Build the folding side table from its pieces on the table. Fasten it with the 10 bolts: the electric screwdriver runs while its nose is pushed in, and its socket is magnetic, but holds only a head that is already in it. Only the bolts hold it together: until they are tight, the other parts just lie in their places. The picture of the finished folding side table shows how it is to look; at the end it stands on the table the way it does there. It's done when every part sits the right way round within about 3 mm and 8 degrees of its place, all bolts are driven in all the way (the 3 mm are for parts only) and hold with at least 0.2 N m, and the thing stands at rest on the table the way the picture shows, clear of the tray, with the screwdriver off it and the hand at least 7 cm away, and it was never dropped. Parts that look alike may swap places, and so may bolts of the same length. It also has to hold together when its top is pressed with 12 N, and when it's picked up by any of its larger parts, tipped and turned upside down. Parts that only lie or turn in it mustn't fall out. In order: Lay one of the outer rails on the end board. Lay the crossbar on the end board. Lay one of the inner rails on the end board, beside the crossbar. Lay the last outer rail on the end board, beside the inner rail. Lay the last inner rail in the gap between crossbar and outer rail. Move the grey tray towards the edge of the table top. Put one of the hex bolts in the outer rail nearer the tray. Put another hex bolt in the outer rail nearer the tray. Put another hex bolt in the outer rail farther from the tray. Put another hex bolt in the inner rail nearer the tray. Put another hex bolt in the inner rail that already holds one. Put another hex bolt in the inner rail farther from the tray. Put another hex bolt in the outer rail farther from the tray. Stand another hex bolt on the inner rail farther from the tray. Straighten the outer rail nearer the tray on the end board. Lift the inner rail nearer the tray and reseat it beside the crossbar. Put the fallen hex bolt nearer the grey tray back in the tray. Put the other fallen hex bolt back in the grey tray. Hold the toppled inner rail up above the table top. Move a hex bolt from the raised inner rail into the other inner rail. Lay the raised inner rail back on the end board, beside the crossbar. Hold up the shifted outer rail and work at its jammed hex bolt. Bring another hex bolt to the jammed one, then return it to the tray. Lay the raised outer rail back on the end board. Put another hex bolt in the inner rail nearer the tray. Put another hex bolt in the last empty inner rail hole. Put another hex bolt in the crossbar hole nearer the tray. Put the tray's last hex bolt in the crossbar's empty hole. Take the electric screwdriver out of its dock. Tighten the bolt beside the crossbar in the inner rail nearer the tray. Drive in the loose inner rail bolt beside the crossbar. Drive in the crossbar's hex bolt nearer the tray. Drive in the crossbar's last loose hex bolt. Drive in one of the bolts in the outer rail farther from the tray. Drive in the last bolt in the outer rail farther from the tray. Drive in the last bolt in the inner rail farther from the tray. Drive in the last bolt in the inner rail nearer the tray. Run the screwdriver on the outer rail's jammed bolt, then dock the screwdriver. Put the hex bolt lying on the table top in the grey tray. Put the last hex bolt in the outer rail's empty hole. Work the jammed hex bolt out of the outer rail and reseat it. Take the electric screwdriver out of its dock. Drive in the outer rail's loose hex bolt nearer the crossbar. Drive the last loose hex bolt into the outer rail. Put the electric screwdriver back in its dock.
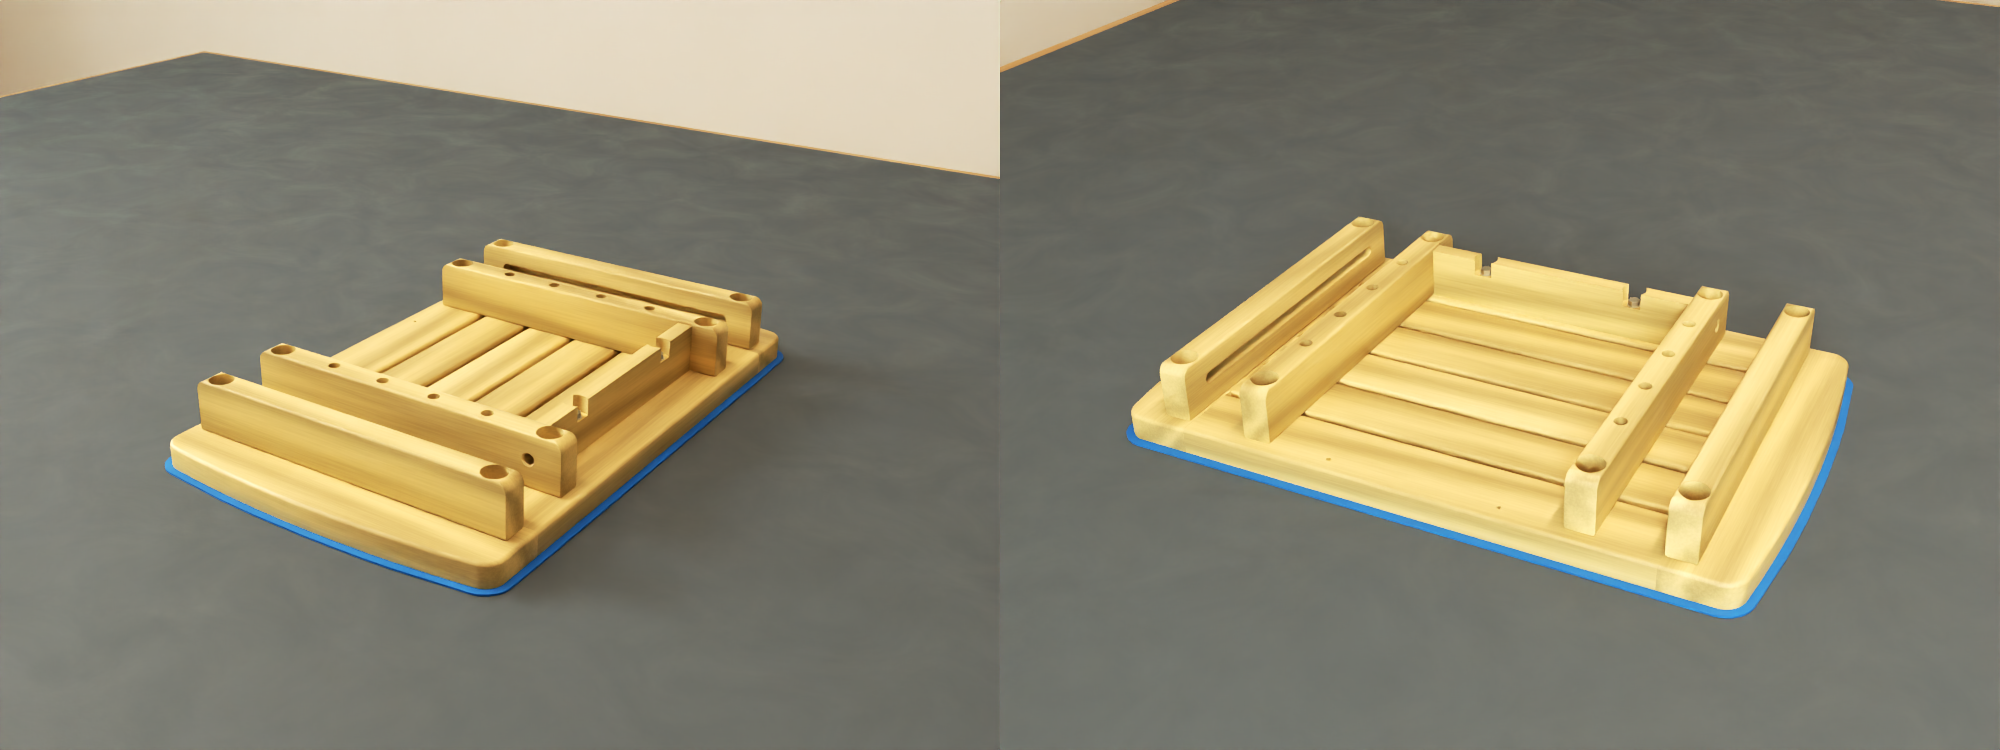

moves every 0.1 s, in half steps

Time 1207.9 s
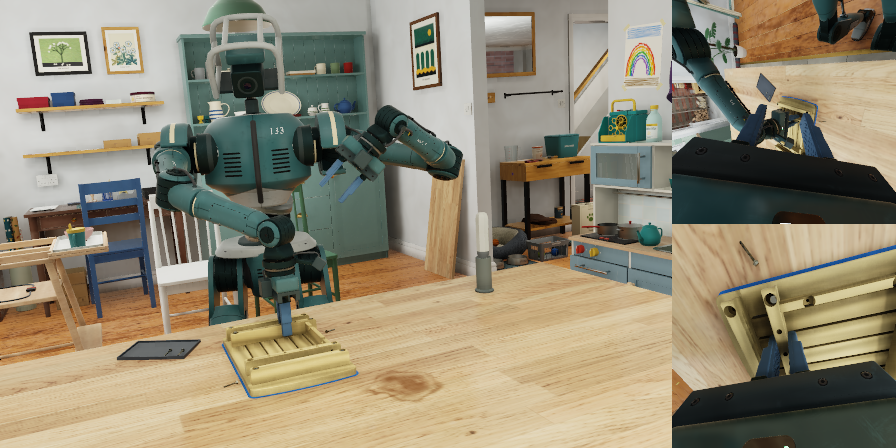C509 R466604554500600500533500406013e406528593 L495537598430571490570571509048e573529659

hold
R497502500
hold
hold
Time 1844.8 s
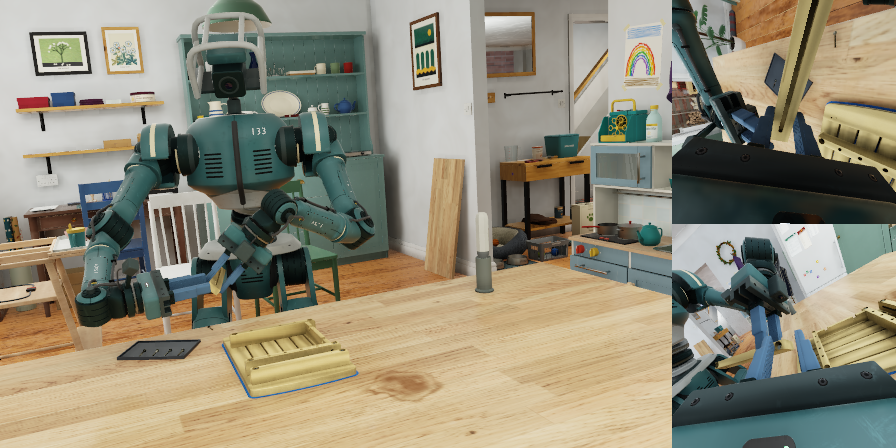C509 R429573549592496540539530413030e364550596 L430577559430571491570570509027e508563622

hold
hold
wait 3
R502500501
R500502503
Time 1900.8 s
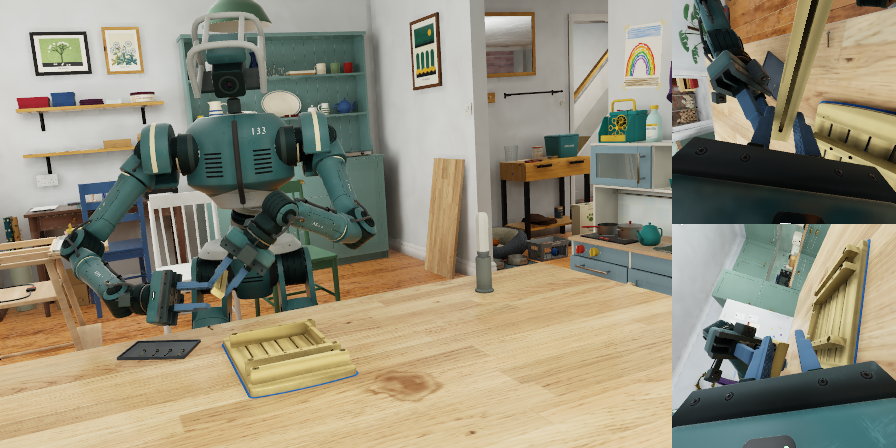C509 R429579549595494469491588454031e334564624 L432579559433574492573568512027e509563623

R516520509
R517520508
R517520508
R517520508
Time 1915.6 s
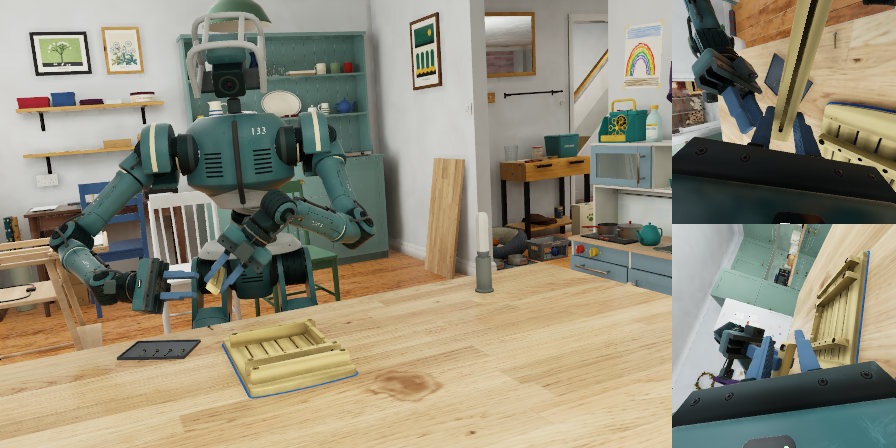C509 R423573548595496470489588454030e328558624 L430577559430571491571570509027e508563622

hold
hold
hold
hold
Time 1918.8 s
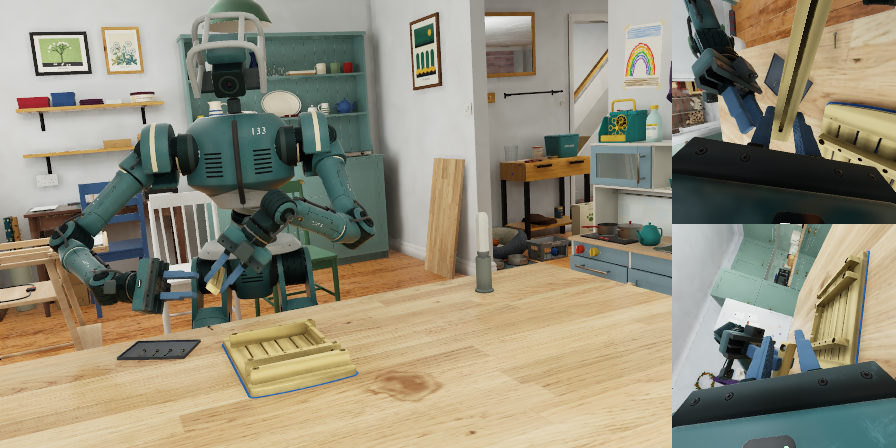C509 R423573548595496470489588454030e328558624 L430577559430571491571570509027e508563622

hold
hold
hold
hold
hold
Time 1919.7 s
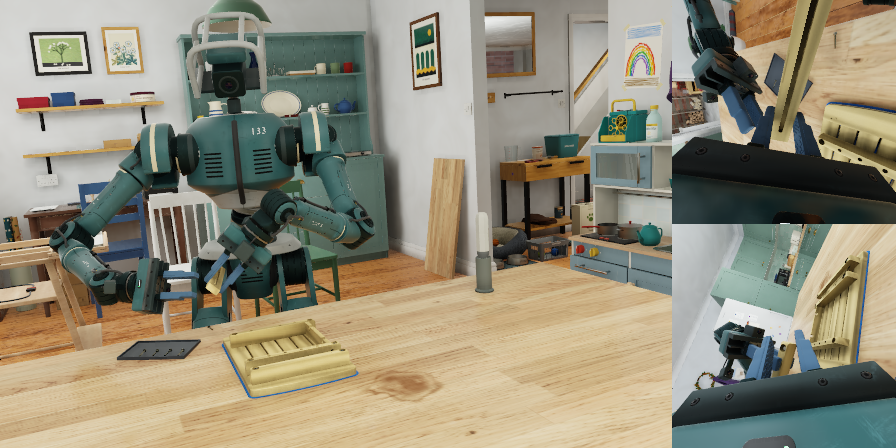C509 R423573548595496470489588454030e328558624 L430577559430571491571570509027e508563622

hold
hold
hold
hold
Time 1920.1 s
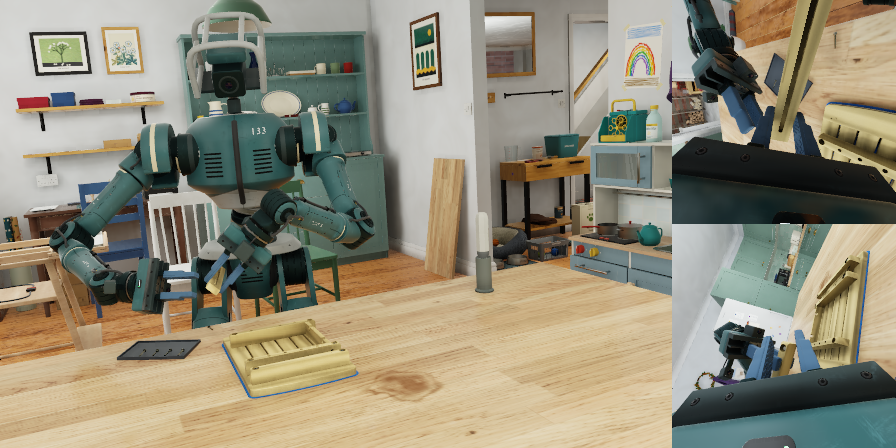C509 R423573548595496470489588454030e328558624 L430577559430571491571570509027e508563622

hold
hold
hold
hold
hold
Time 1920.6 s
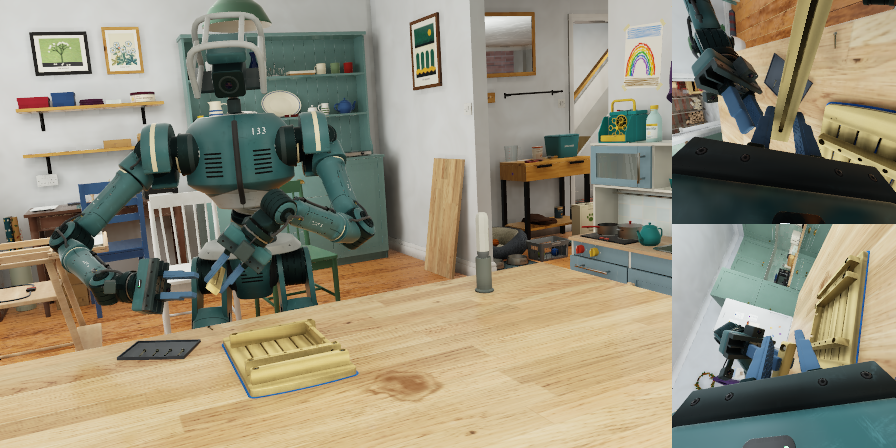C509 R423573548595496470489588454030e328558624 L430577559430571491571570509027e508563622

hold
hold
hold
hold
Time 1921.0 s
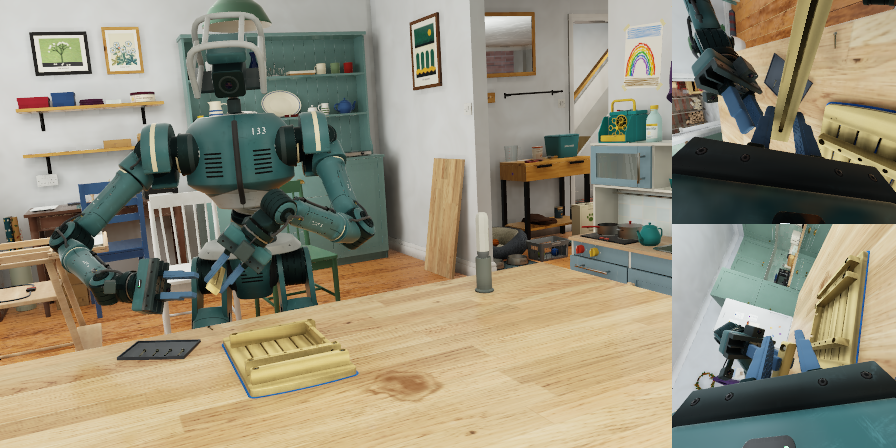C509 R423573548595496470489588454030e328558624 L430577559430571491571570509027e508563622

hold
hold
R500500500500500500480
R494498501
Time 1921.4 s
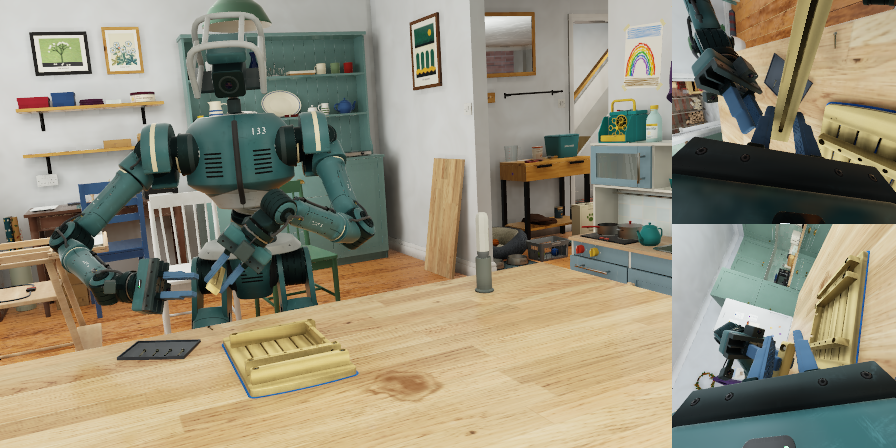C509 R423573548595496470489588454022e328558624 L430577559430571491571570509027e508563622

R489496502
R482494501498504503500
R476496502497510508500
R470498503496518512500
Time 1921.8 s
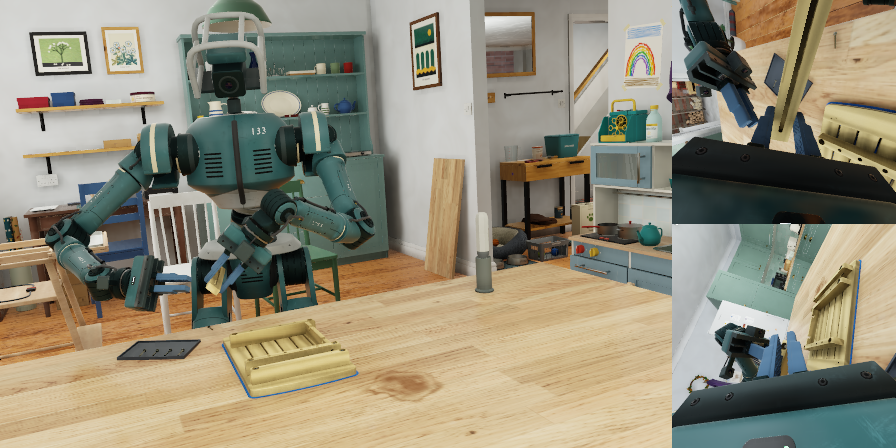C509 R419572549594500465483587453010e325557626 L430577559430571491571570509027e508563622

R468502503495522516500
R469506504493526520500
R468508506493528522500
R468512509493528525500
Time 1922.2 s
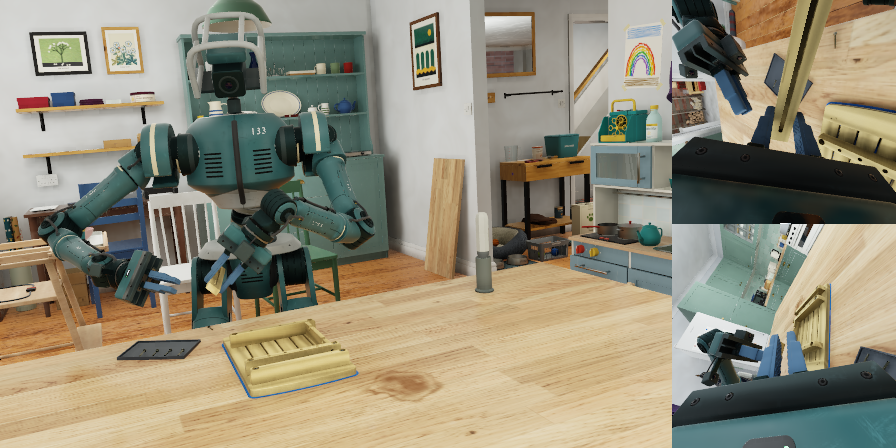C509 R412573550584511447461580455010e318553633 L430577559430571491571570509027e508563622

R470514510493526525500
R473518509495526524500
R474518511496526525500
R475520513496526525500
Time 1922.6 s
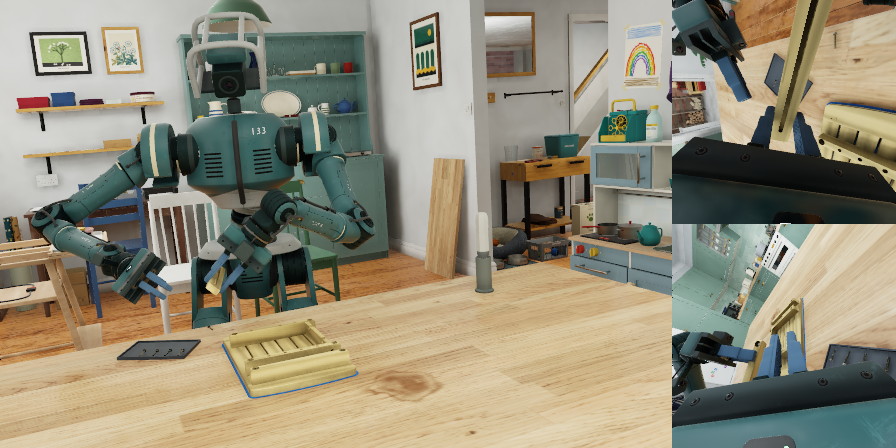C509 R406577552569523431438569461010e312547636 L430577559430571491571570509027e508563622

R475520513495524526500
R476524515497524528500
R478522513498526529500
R479524514499524527500
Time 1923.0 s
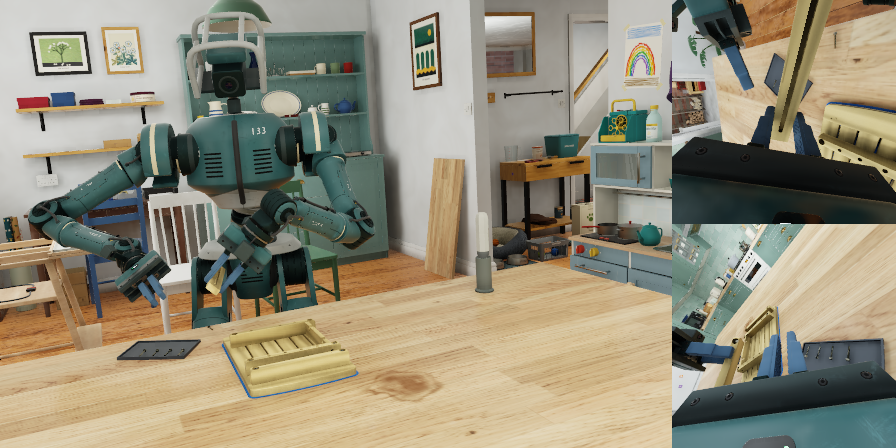C509 R401581555549533420420553473010e311544636 L430577559430571491571570509027e508563622

R481526515501524528500
R482528514501524528500
R482528514501522528500
R484528515503522530500
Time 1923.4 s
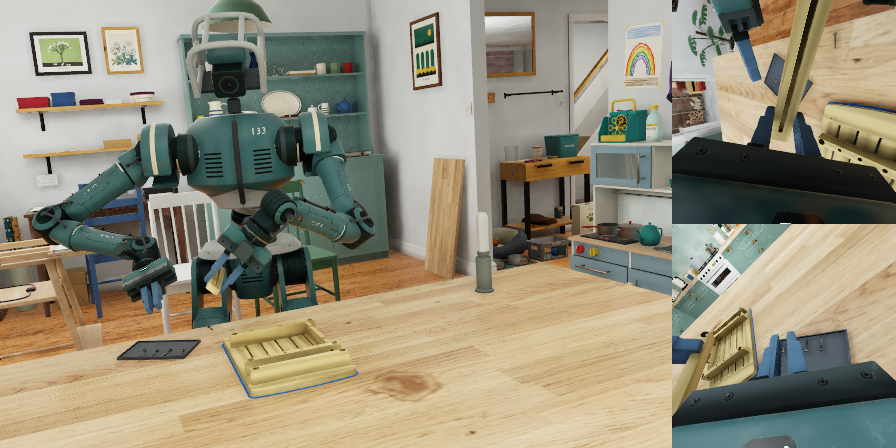C509 R397587558527542413407535488010e314548634 L430577559430571491571570509027e508563622

R484528515504524528500
R485528514505524529500
R486530512505522529500
R487530510507520528500
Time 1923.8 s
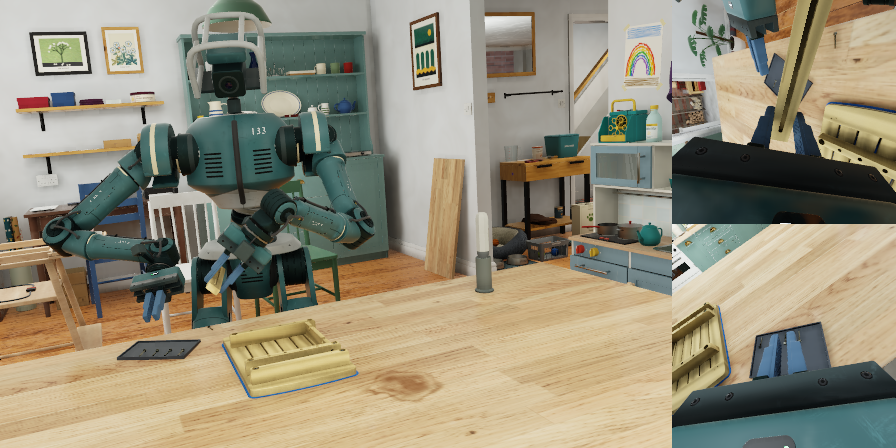C509 R394594561502548412401514505010e320556632 L430577559430571491571570509027e508563622

R487532510506518525500
R490530510504514518500
R494526508503510512500
R498520503
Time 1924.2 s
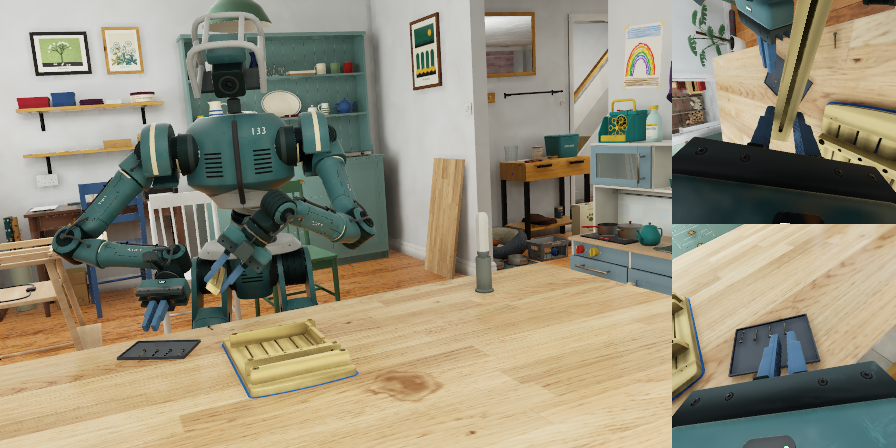C509 R392600563488550414401501514010e326561631 L430577559430571491571570509027e508563622

R499514502
R499508502
hold
hold
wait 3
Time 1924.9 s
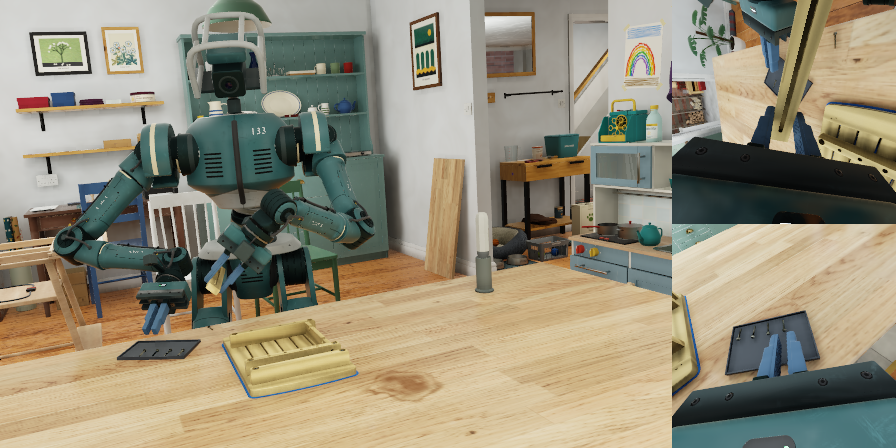C509 R392601563488550414401501515010e327562631 L430577559430571491571570509027e508563622

hold
hold
hold
hold
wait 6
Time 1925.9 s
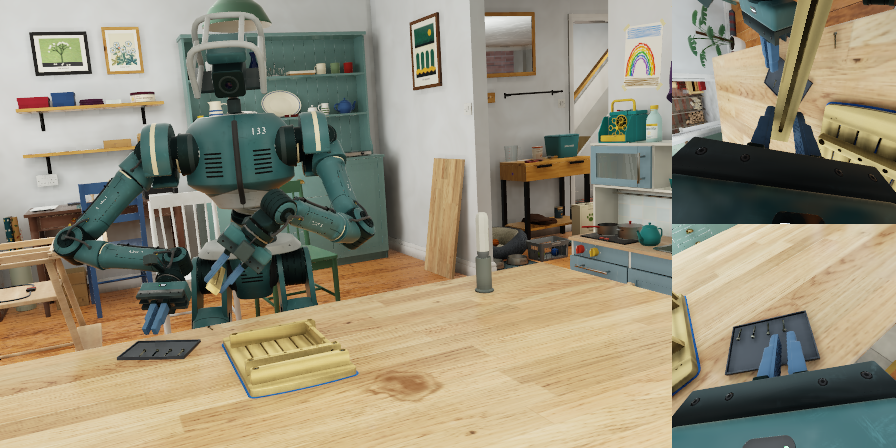C509 R392601563488550414401501515010e327562631 L430577559430571491571570509027e508563622

hold
hold
hold
hold
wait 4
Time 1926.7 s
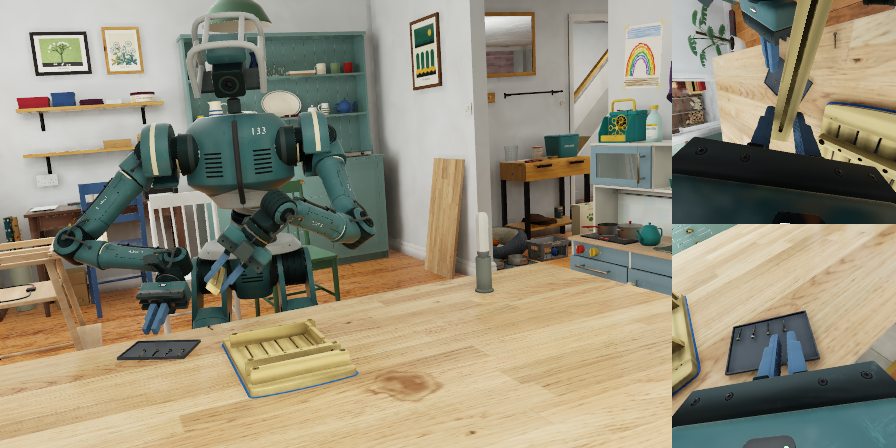C509 R392601563488550414401501515010e327562631 L430577559430571491571570509027e508563622

hold
hold
hold
hold
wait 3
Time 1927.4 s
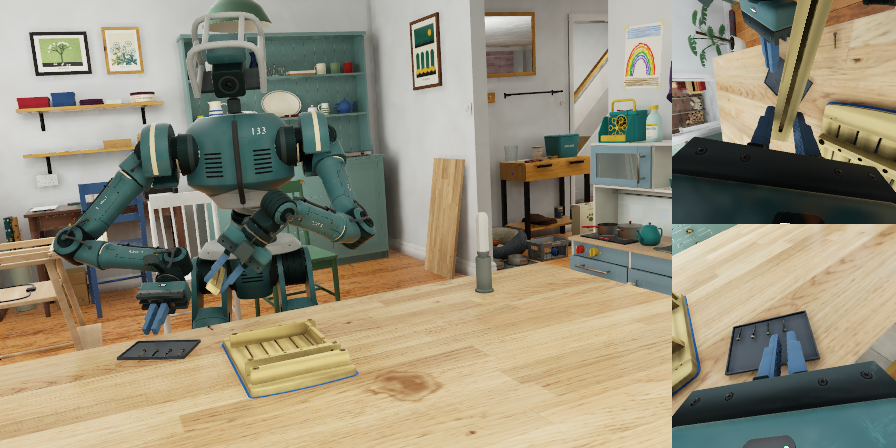C509 R392601563488550414401501515010e327562631 L430577559430571491571570509027e508563622

hold
hold
hold
hold
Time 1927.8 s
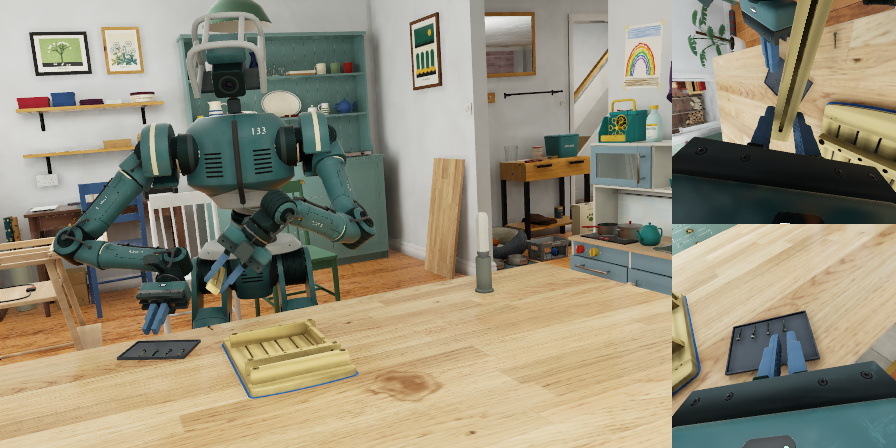C509 R392601563488550414401501515010e327562631 L430577559430571491571570509027e508563622

hold
hold
hold
hold
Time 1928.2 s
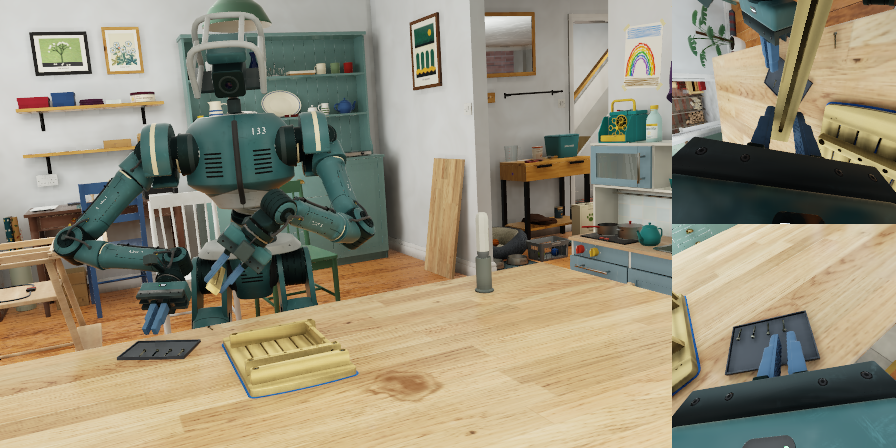C509 R392601563488550414401501515010e327562631 L430577559430571491571570509027e508563622

hold
hold
hold
hold
hold
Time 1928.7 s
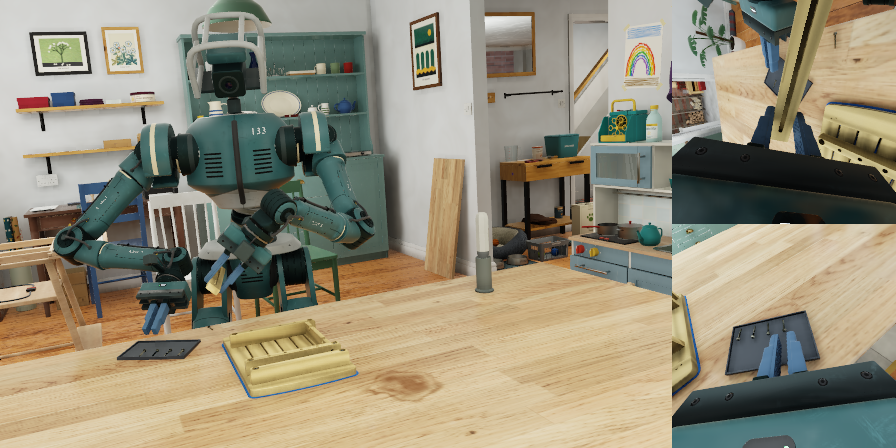C509 R392601563488550414401501515010e327562631 L430577559430571491571570509027e508563622

hold
hold
hold
hold
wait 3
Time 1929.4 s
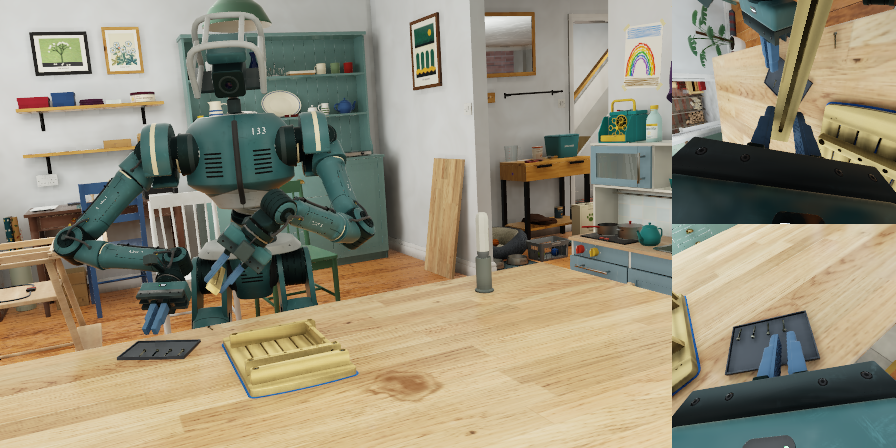C509 R392601563488550414401501515010e327562631 L430577559430571491571570509027e508563622

hold
hold
hold
hold
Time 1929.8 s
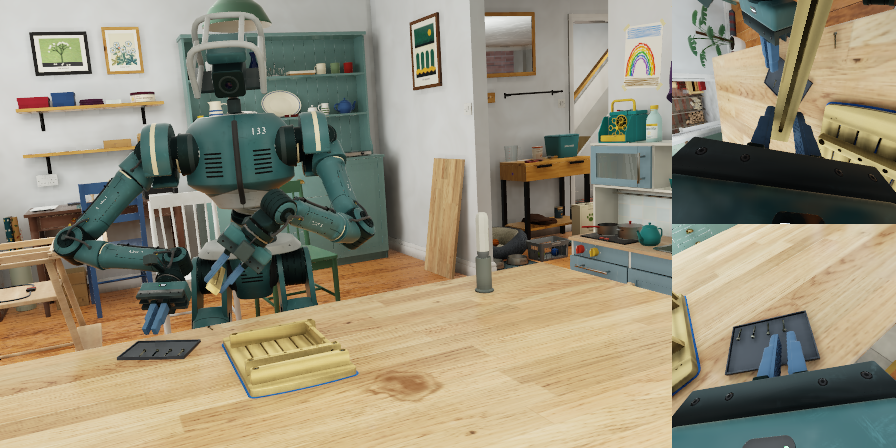C509 R392601563488550414401501515010e327562631 L430577559430571491571570509027e508563622

hold
hold
hold
hold
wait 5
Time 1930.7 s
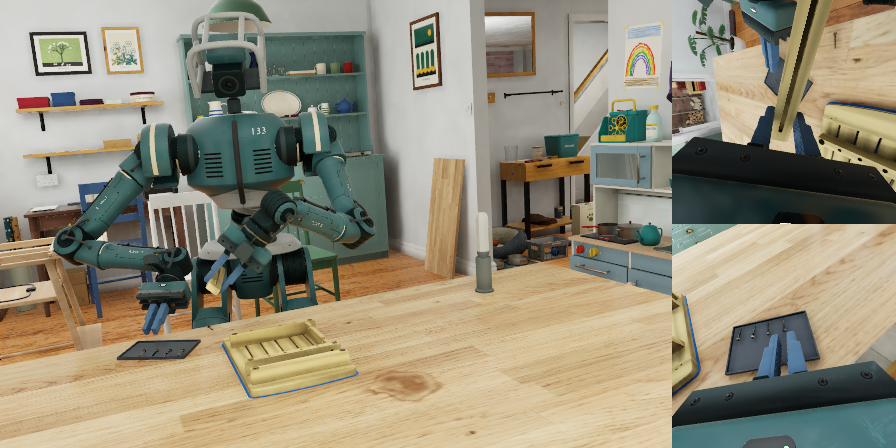C509 R392601563488550414401501515010e327562631 L430577559430571491571570509027e508563622

hold
hold
hold
hold
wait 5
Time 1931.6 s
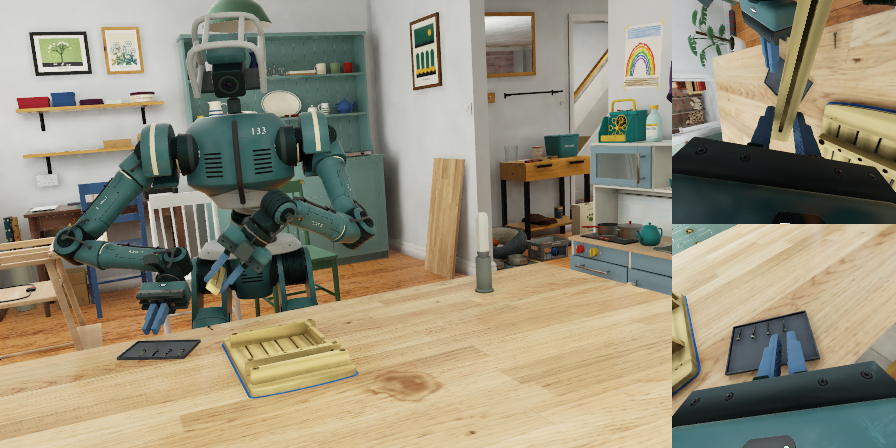C509 R392601563488550414401501515010e327562631 L430577559430571491571570509027e508563622

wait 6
R500500497
R500504487
R499510474
R497514465
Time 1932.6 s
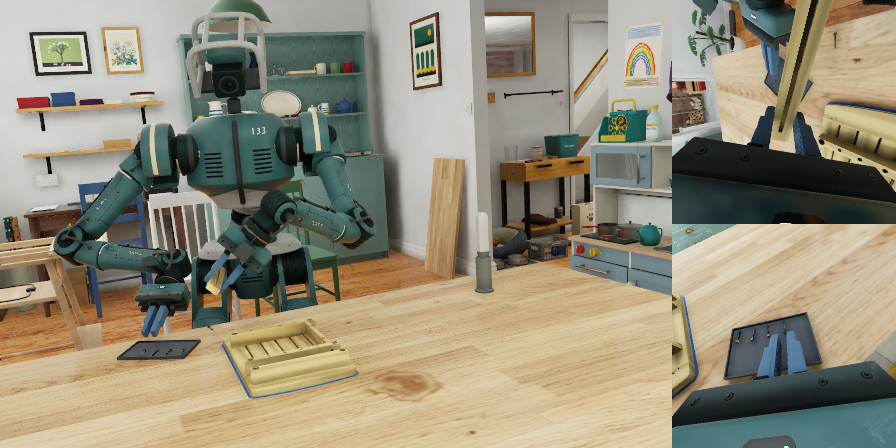C509 R392602560488550414401501515010e327562630 L430577559430571491571570509027e508563622

R495514461
R494514468
R496514479
R498512486
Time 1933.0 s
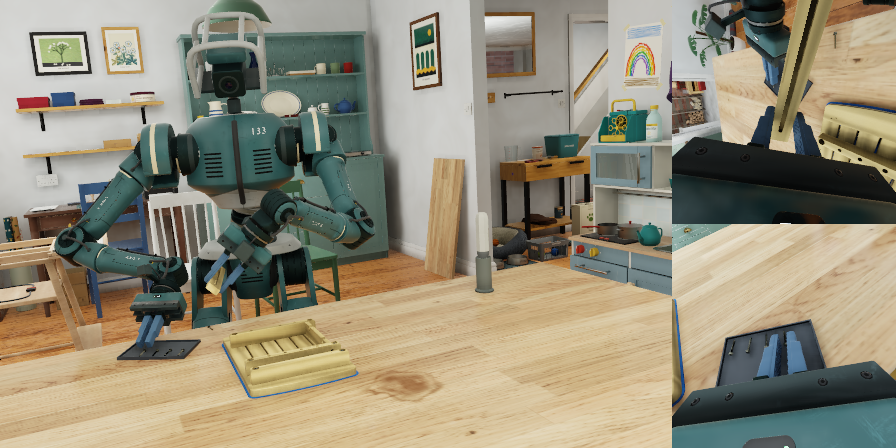C509 R391605554488550414401501515010e329562628 L430577559430571491571570509027e508563622

R500510493
R500508497
R500506500
hold
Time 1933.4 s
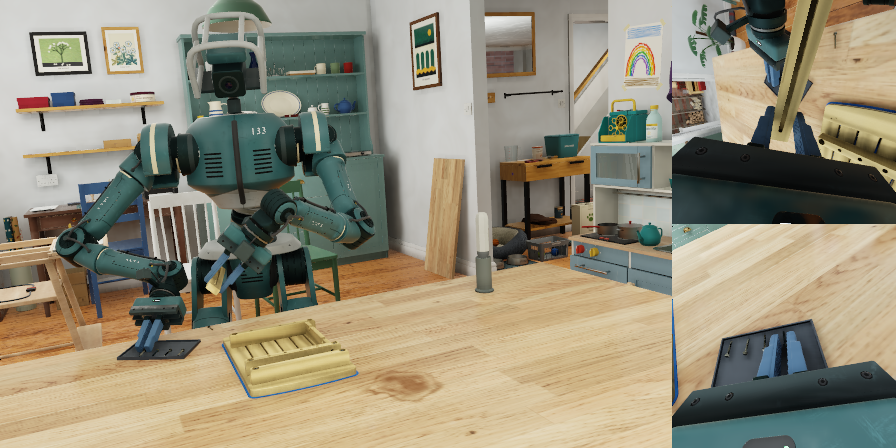C509 R391607553488550414401501514010e329563628 L430577559430571491571570509027e508563622

hold
R500502500500500500490
hold
hold
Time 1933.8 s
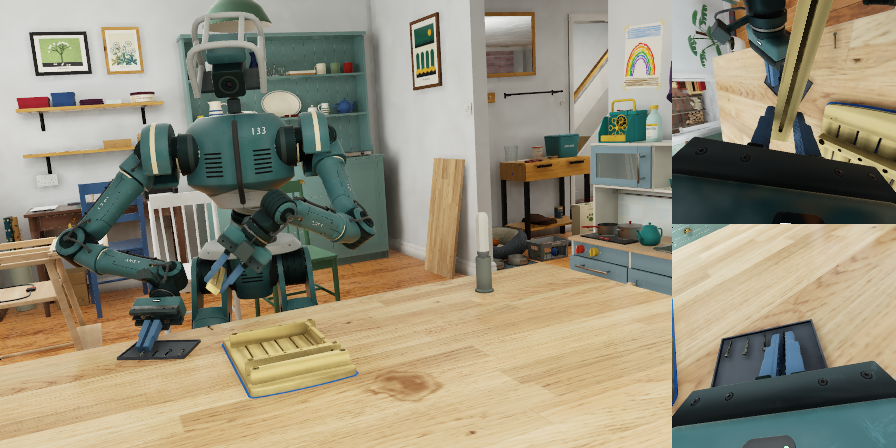C509 R391607553488550414401501515006e329563628 L430577559430571491571570509027e508563622

hold
hold
hold
hold
hold
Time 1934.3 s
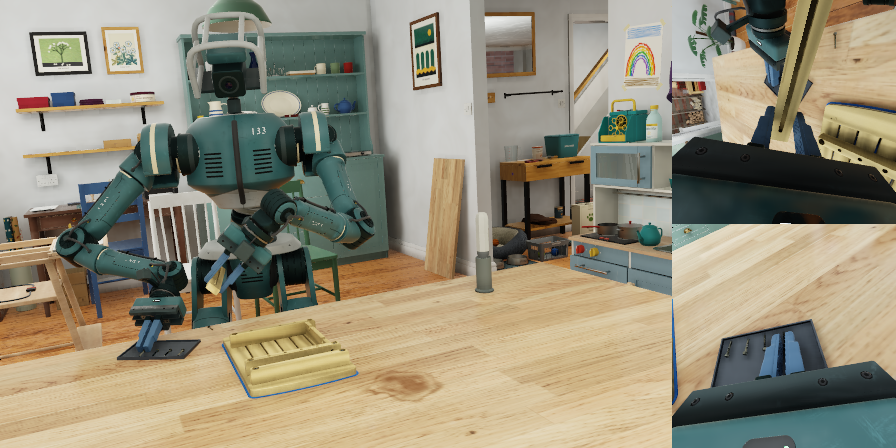C509 R391607553488550414401501515006e329563628 L430577559430571491571570509027e508563622

hold
hold
hold
hold
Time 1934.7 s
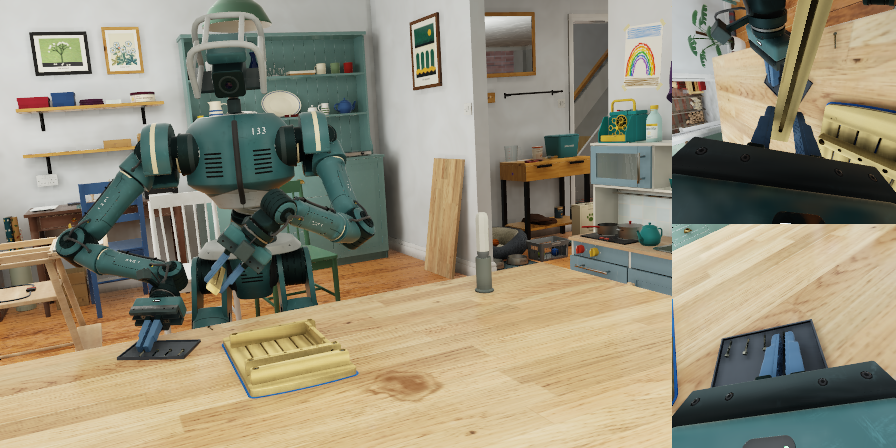C509 R391607553488550414401501515006e329563628 L430577559430571491571570509027e508563622

hold
hold
hold
R500496500
R502490501501500498500
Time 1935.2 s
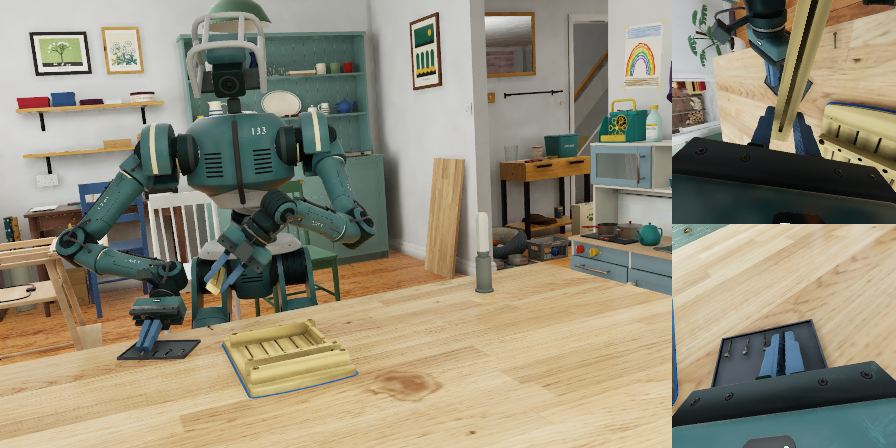C509 R391607553488550414401501514006e329563628 L430577559430571491571570509027e508563622

R500480500502500494500
R498476499505502486500
R495474496507502478500
R496474495510504470500
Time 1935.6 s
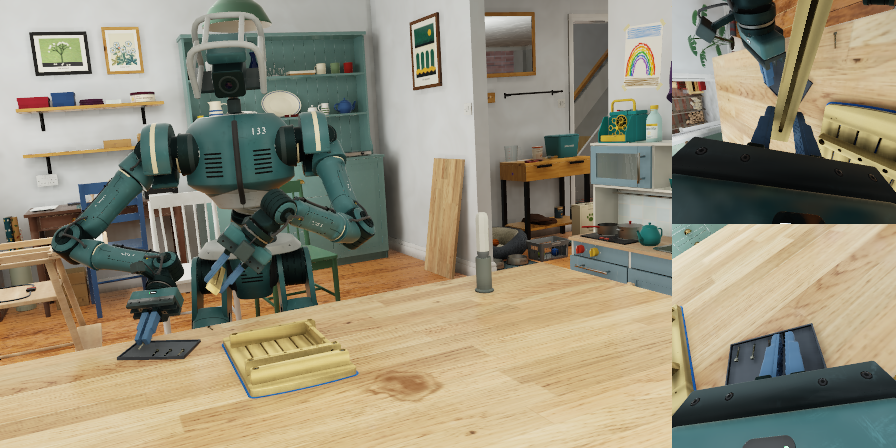C509 R390602552492554416402510516006e326560628 L430577559430571491571570509027e508563622

R495474496513506467500
R498474496514506465500
R500474497517506465500
R501474496517508465500
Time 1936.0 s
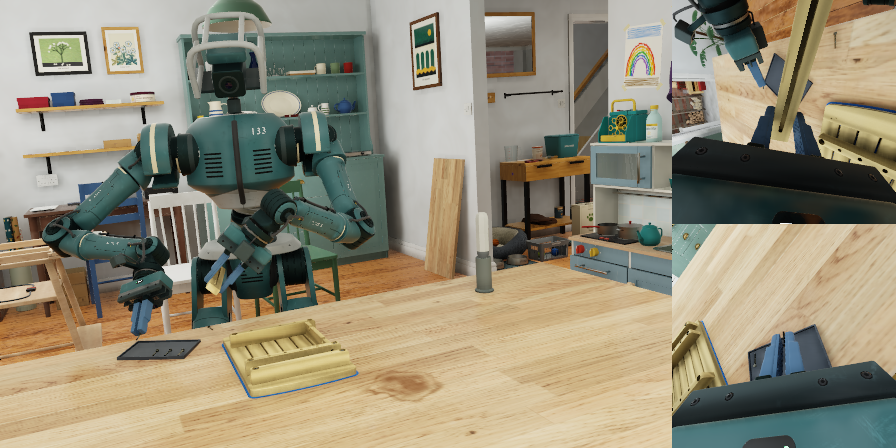C509 R390596552504563423408533522006e321555629 L430577559430571491571570509027e508563622

R501474496517508468500
R504472495519508469500
R505470494520510467500
R506472495520510467500
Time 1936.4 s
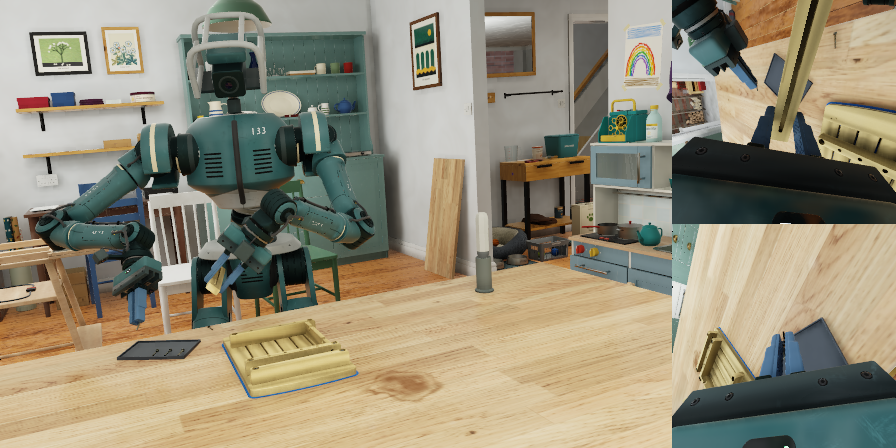C509 R391590551515571431420550534006e318550628 L430577559430571491571570509027e508563622

R506472495520510470500
R507474498522510471500
R510474497523510473500
R510474497523512473500
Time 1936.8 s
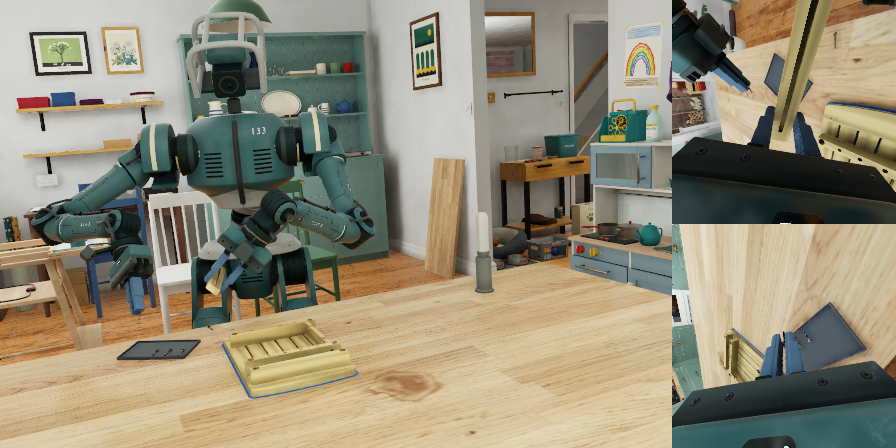C509 R392585550525576441434559547006e317547626 L430577559430571491571570509027e508563622

R512474497525512474500
R515474496525512474500
R516472495527512475500
R516474495528514476500
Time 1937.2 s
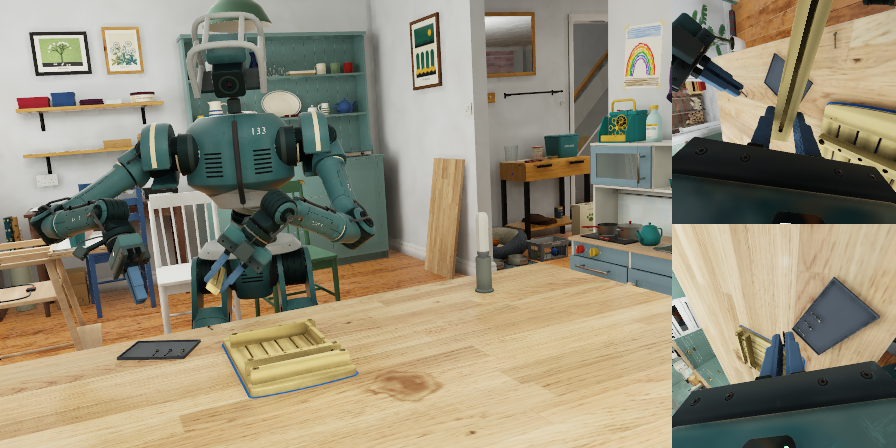C509 R395579549537581454453559566006e319546623 L430577559430571491571570509027e508563622

R516474495528514476500
R517476498528514476500
R518474496529514479500
R521476499530512480500
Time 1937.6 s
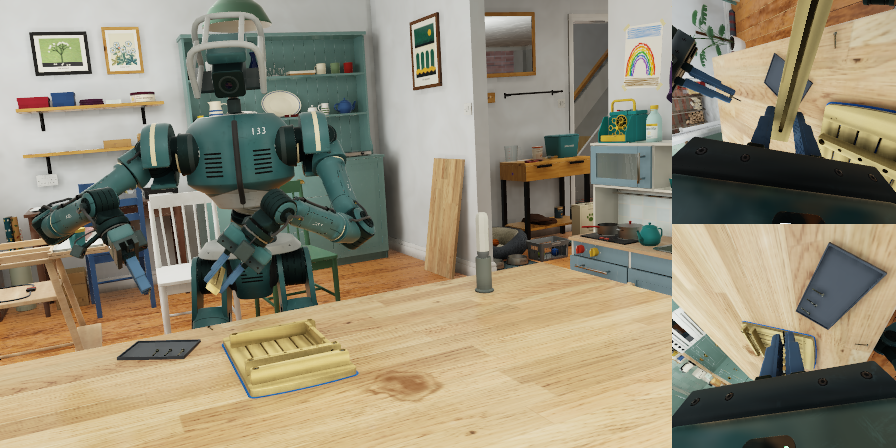C509 R399573548547582467470550582006e322546618 L430577559430571491571570509027e508563622

R521476499531512483500
R523478500531514483500
R524478501532514484500
R524480501534514485500
